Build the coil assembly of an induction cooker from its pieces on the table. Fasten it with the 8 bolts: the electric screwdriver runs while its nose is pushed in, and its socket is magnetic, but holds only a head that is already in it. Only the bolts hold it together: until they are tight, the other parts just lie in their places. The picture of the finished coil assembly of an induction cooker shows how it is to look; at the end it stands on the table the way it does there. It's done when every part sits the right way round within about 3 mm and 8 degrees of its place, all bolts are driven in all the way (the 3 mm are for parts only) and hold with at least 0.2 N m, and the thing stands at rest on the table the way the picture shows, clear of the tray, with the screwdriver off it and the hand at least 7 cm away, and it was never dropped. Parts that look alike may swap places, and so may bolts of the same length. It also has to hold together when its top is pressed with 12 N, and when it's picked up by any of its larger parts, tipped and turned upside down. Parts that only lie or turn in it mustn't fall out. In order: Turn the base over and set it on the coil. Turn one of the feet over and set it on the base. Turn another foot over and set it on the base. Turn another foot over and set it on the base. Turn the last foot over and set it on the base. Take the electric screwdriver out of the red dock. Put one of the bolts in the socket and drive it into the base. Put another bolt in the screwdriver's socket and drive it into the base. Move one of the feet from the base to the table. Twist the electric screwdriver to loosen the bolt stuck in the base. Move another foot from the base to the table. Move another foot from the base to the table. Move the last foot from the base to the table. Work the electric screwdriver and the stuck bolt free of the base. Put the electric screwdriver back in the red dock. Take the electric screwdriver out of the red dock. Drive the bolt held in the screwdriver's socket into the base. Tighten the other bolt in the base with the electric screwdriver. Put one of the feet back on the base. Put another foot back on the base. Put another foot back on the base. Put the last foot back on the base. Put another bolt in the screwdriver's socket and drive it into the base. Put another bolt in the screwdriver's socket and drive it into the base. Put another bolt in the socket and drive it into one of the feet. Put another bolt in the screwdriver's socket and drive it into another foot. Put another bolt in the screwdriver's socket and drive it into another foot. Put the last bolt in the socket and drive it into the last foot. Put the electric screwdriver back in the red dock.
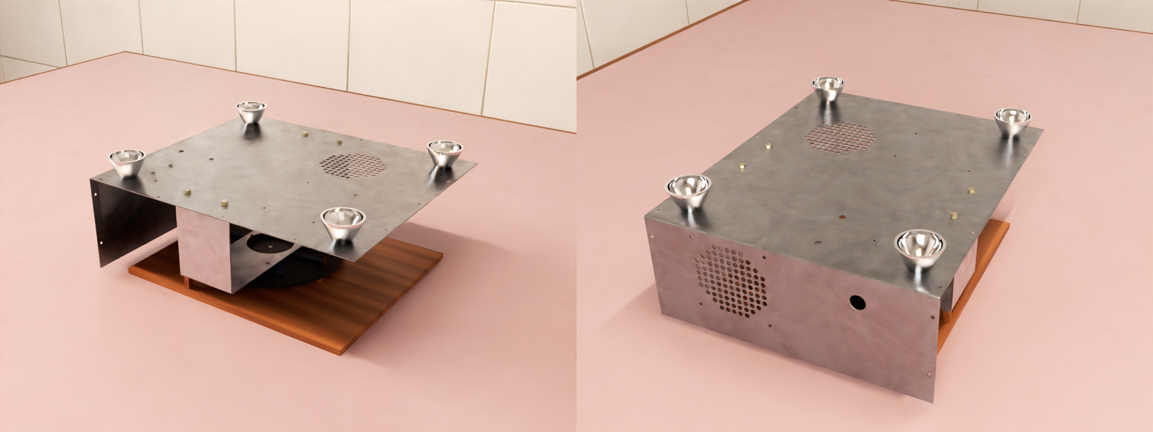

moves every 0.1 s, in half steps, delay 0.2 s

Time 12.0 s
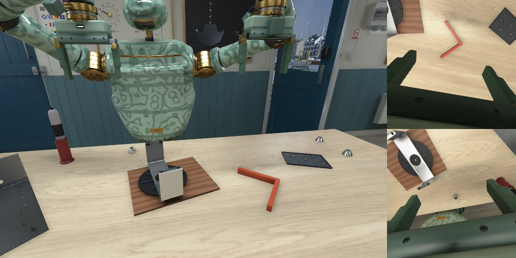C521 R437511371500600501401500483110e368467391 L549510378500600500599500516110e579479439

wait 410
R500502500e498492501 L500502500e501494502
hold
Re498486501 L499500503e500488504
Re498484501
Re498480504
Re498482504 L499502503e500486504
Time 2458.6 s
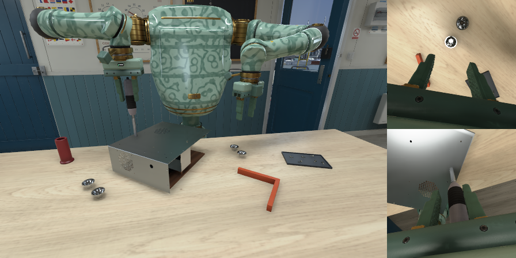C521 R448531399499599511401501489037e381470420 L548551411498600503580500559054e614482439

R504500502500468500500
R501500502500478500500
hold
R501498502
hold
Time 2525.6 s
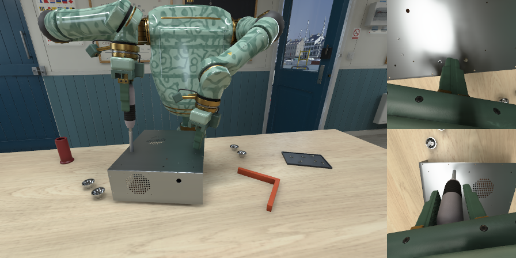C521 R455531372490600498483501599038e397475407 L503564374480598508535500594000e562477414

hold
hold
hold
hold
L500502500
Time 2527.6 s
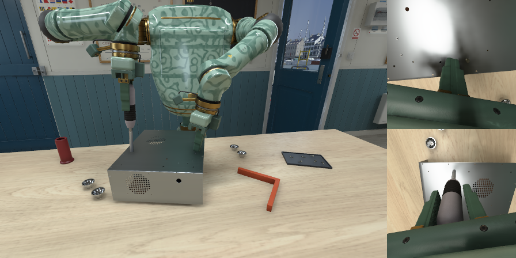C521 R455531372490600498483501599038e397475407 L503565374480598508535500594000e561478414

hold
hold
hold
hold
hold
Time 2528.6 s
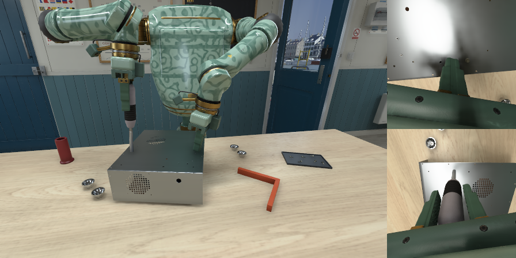C521 R455531372490600497483501599038e397475407 L503565374480598508535500594000e561478414

hold
hold
hold
hold
hold
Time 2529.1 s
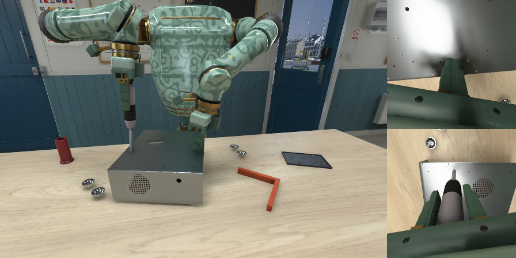C521 R455531372490600497483501599038e397475407 L503565374480598508535500594000e561478414

hold
hold
hold
hold
hold
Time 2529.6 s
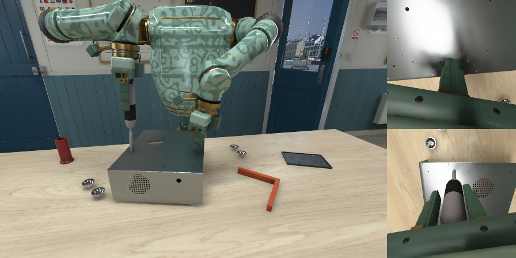C521 R455531372490600498483501599038e397475407 L503565374480598508535500594000e561478414

hold
hold
hold
hold
hold
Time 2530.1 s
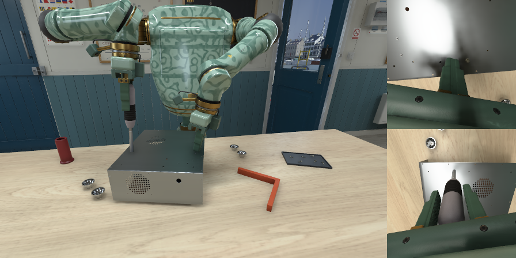C521 R455531372490600497483501599038e397475407 L503565374480598508535500594000e561478414

hold
hold
hold
hold
hold
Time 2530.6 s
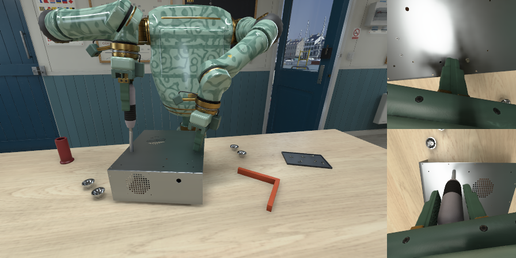C521 R455531372490600497483501599038e397475407 L503565374480598508535500594000e561478414

hold
hold
hold
hold
R500500500500500500522
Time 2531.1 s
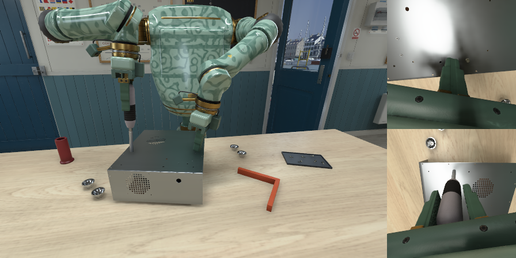C521 R455531372490600497483501599038e397475407 L503565374480598508535500594000e561478414

R502500499500512500500
R502500499499526498500
R502502499499534498500
R502502499498536501500
R504502500498536501500
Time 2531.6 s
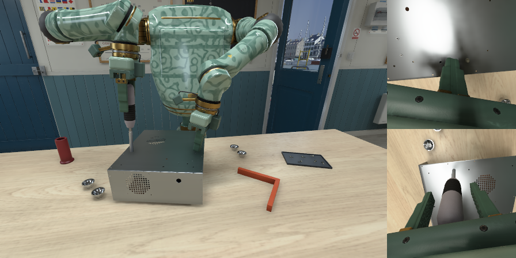C521 R456532372491600499500501600060e397476407 L503565374480598508535500594000e561478414

R505502501500536500500
R503502501500536500500
R503502498498534501500
R503502498498534501500
R502502499500536500500
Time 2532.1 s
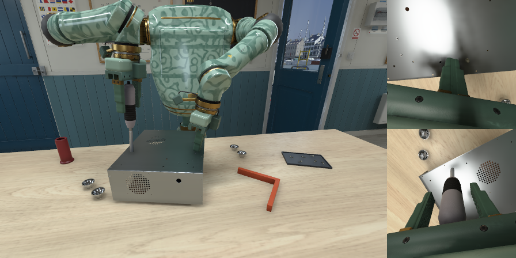C521 R457532372490599501537503593060e399478406 L503565374480598508535500594000e561478414

R501500502498536501500
R501500502496534500500
R502500499496534500500
R500500500498534501500e503514501
R500500500498534501500
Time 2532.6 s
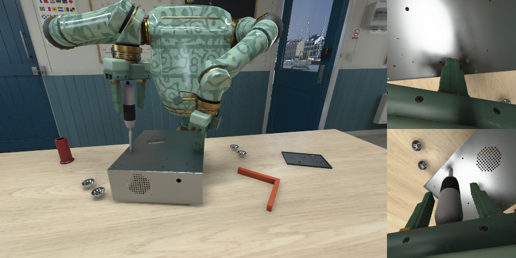C521 R457532372490599502566505575060e399480406 L503565374480598508535500594000e561478414

R499500498496536500500
R497500499496536500500
R499500498497534502500
R502500499497534502500
R500500500497536502500e500498500
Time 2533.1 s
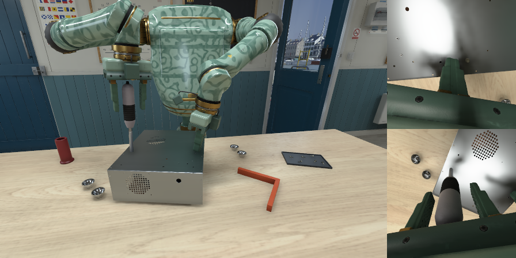C521 R457532372490599503586507551060e400483406 L503565374480598508535500594000e561478414

R498500501496536500500
R499500498496534500500
R499502498498534501500e502500499
R500500500498536501500
R500498500496536500500e499496498
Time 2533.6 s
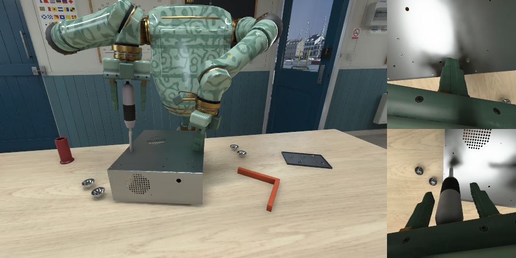C521 R457532372490599503598509515060e400483406 L503565374480598508535500594000e561478414

R500498500496534500500
R500498500498522501500
R500500500
hold
R500500500500500500500
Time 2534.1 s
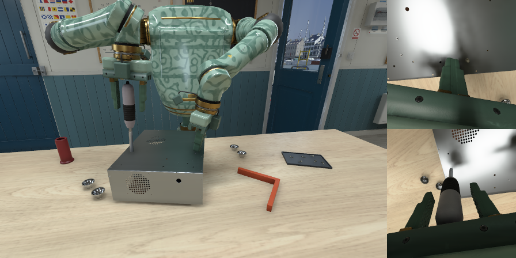C521 R457532372490599503599510495060e400483406 L503565374480598508535500594000e561478414

hold
hold
hold
hold
hold
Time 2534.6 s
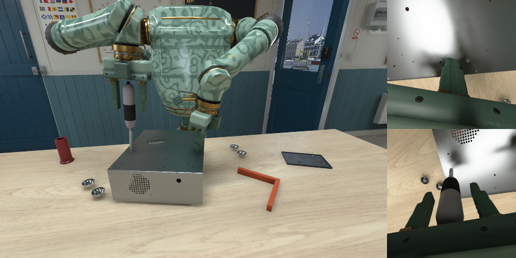C521 R457532372490599503599510495060e400483406 L503565374480598508535500594000e561478414

hold
hold
hold
hold
hold
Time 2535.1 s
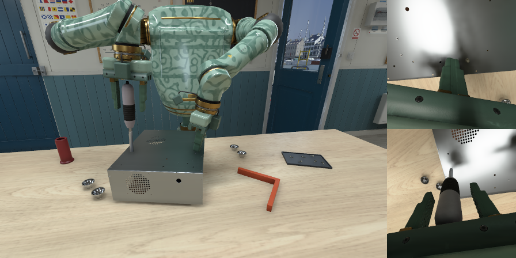C521 R457532372490599503599510495060e400483406 L503565374480598508535500594000e561478414

hold
hold
hold
hold
hold
